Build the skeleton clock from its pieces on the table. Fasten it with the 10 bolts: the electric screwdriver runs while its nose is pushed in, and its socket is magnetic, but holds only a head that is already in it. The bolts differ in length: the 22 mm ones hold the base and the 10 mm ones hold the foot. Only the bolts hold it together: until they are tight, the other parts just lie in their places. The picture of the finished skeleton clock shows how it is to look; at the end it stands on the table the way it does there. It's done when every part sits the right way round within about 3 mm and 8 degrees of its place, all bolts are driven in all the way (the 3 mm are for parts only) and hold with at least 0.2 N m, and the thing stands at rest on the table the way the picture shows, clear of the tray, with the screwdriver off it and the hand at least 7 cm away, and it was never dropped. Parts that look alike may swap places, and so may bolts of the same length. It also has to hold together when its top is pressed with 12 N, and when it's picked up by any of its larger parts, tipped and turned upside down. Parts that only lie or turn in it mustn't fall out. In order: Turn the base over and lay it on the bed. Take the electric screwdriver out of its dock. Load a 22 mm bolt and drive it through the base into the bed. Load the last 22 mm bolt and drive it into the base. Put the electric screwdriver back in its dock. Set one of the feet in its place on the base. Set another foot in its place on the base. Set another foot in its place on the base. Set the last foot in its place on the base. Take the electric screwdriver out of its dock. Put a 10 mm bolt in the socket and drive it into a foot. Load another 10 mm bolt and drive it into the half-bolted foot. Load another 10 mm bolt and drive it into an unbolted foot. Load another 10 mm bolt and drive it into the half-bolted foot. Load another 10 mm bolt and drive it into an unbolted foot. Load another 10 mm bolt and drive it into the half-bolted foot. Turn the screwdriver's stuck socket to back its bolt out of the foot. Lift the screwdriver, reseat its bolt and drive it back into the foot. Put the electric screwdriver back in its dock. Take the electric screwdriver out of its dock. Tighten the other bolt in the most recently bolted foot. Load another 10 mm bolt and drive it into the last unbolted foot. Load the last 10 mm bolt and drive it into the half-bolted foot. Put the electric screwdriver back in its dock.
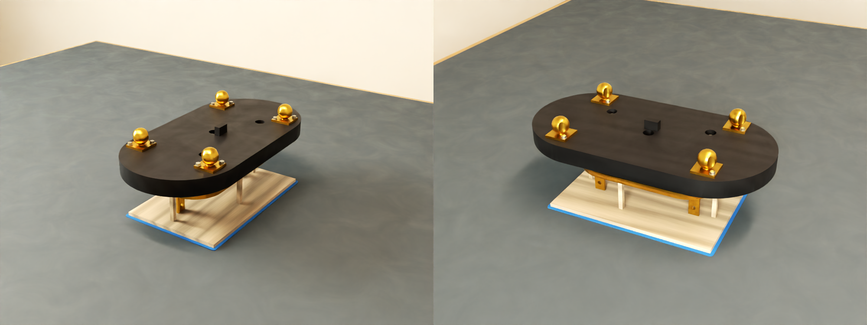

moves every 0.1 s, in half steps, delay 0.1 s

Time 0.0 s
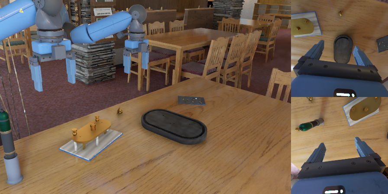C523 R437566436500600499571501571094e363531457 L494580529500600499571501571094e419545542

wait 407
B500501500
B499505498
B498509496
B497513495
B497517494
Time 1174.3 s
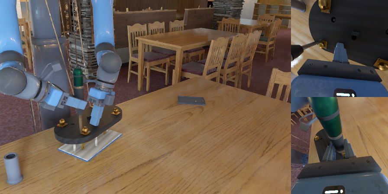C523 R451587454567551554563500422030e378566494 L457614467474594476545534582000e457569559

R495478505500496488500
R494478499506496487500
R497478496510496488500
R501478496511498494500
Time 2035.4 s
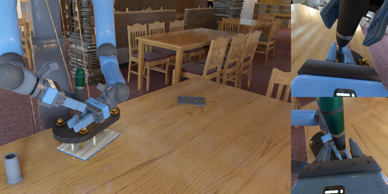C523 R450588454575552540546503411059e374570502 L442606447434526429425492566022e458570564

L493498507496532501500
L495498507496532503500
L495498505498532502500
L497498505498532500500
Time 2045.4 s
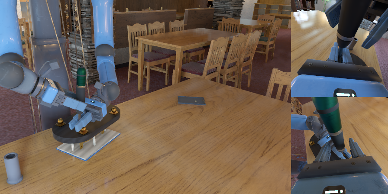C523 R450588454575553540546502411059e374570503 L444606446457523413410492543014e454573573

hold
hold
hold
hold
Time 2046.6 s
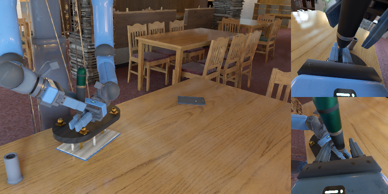C523 R450588454575553540546502411059e374570503 L444606446457523413410492542014e454573573

hold
hold
hold
hold
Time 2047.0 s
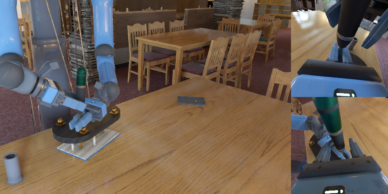C523 R450588454575553540546502411059e374570503 L444606446457523412410492542014e454573573

hold
hold
hold
hold
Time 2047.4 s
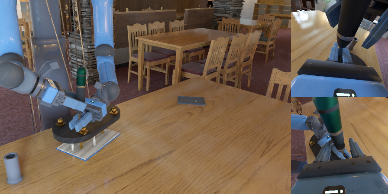C523 R450588454575553540546502411059e374570503 L444606446457523413410492543014e454573573

hold
hold
hold
L502500502500498498514
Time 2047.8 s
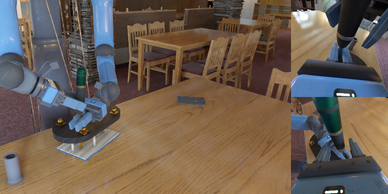C523 R450588454575553540546502411059e374570503 L444606446457522413410492543014e454573573

L502500502500498498508
hold
hold
hold
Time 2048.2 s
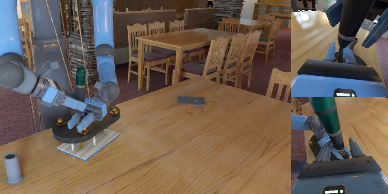C523 R450588454575553540546502411059e374570503 L444606446458523412409493542028e454573573

hold
R500500500
hold
hold
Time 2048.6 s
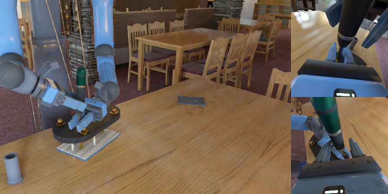C523 R450588454575553540546502411059e374570503 L444606446458523412409493542022e454573573

hold
hold
hold
hold
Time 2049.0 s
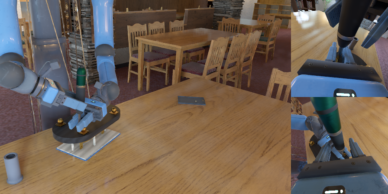C523 R450588454575553539546502411059e374570503 L444606446458523412409493542022e454573573

hold
hold
hold
hold
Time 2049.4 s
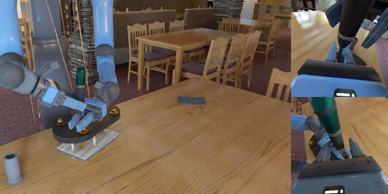C523 R450588454575553539546502411059e374570503 L444606446458523412409493542022e454573573

hold
hold
hold
hold
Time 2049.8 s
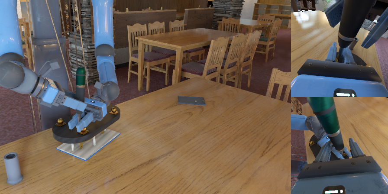C523 R450588454575553539546502411059e374570503 L444606446458523412409493542022e454573573

hold
hold
hold
hold
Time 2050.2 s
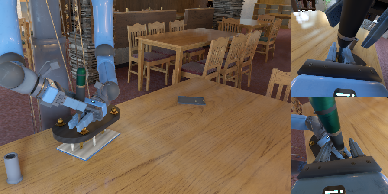C523 R450588454575553539546502411059e374570503 L444606446458523412409493542022e454573573

hold
hold
hold
hold
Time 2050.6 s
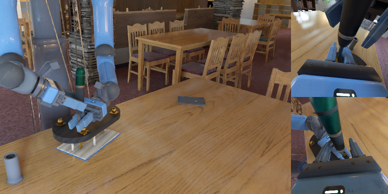C523 R450588454575553539546502411059e374570503 L444606446458523412409493542022e454573573

hold
hold
hold
hold
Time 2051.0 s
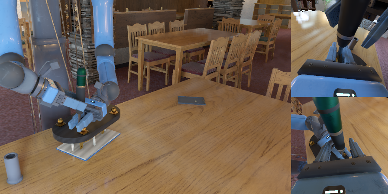C523 R450588454575553539546502411059e374570503 L444606446458523412409493542022e454573573

hold
hold
hold
hold
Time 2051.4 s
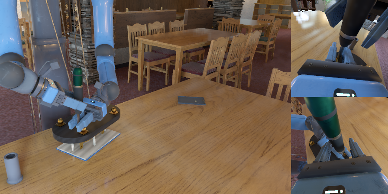C523 R450588454575553539546502411059e374570503 L444606446458523412409493542022e454573573

hold
hold
hold
hold
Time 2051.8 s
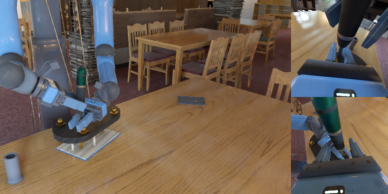C523 R450588454575553539546502411059e374570503 L444606446458523412409493542022e454573573

hold
hold
hold
hold
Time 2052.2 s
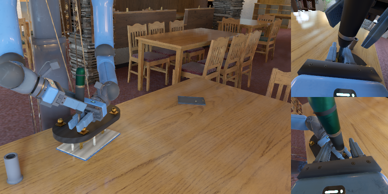C523 R450588454575553539546502411059e374570503 L444606446458523412409493542022e454573573

hold
hold
hold
hold
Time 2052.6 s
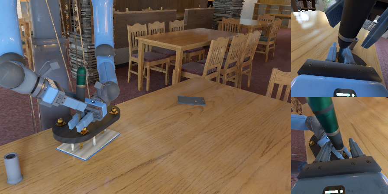C523 R450588454575553539546502411059e374570503 L444606446458523412409493542022e454573573

hold
hold
hold
hold
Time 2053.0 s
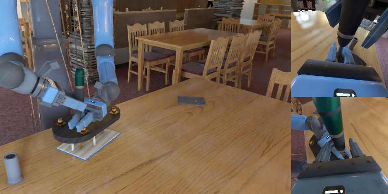C523 R450588454575553539546502411059e374570503 L444606446458523412409493542022e454573573

hold
hold
hold
hold
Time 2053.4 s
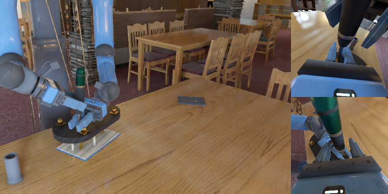C523 R450588454575553539546502411059e374570503 L444606446458523412409493542022e454573573

hold
hold
hold
hold
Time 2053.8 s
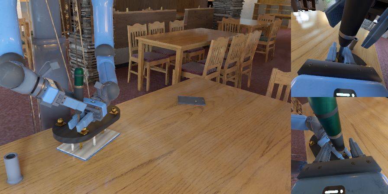C523 R450588454575553539546502411059e374570503 L444606446458523412409493542022e454573573

hold
hold
hold
hold
